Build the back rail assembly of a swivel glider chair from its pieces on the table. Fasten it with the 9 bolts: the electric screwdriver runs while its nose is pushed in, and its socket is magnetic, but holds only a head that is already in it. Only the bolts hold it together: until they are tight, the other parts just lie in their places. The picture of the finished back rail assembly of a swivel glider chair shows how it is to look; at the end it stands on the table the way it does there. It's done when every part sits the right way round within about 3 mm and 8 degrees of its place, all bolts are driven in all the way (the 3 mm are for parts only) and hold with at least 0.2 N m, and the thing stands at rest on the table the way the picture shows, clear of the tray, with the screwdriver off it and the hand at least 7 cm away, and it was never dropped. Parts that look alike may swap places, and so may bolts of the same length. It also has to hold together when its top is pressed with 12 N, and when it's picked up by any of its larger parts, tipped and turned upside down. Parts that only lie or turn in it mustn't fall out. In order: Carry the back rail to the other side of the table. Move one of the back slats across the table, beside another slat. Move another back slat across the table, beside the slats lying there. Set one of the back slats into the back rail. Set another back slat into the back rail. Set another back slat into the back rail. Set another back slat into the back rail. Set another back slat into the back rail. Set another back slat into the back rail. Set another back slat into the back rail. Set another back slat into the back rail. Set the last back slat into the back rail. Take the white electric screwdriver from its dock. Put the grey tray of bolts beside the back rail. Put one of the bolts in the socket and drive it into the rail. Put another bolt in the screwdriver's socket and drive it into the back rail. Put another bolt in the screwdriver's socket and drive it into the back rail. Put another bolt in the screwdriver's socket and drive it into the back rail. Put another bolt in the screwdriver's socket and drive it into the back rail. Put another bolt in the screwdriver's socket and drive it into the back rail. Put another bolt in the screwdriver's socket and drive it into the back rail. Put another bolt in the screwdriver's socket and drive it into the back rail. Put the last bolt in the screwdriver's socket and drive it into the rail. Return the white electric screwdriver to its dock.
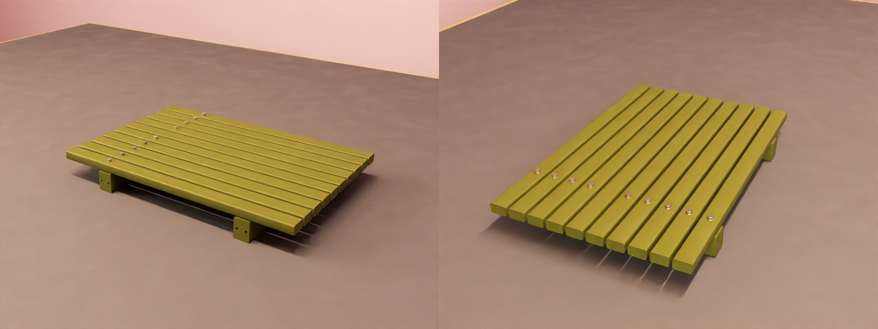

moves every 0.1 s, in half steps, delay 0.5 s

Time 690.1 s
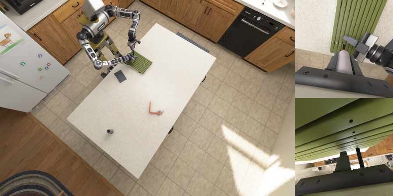C573 R475833487559558557431500572000e381781424 L466803492500600500441500419034e476757563

hold
hold
L500510500
hold
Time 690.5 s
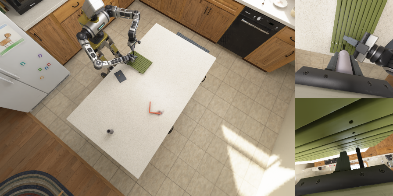C573 R475833487559558557431500572000e381781424 L466803492500600500441500419034e476757563

L500510500
hold
L500510500
hold
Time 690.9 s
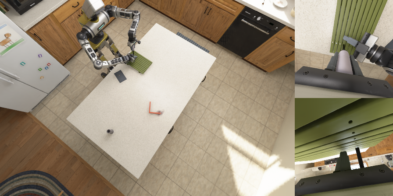C573 R475833487559558557431500572000e381781424 L466803492500600500441500419034e476757563

L500510500
L500510500
hold
hold
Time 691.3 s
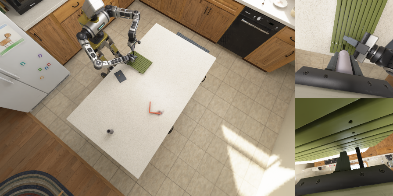C573 R475833487559558557431500572000e381781424 L466804492500600500441500419034e476757563

L500510500
hold
hold
hold
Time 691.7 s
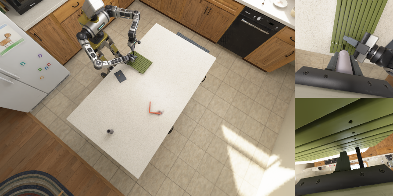C573 R475833487559558557431500572000e381781424 L466804492500600500441500419034e476757563

hold
hold
hold
hold
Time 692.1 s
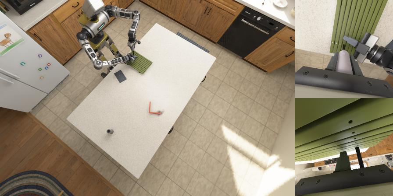C573 R475833487559558557431500572000e381781424 L466804492500600500441500419034e476757563

hold
hold
hold
hold
